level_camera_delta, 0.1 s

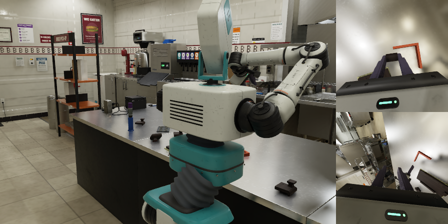R 405 161 1390, 47 51 72, -63 77 -13, 41. L 377 482 1696, 34 94 7, 32 -5 -94, 42. Base. Camera 588, 0 20 98, 100 0 0

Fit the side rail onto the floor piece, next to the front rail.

R500500500500500500500 L464509531500493504490 B500500500
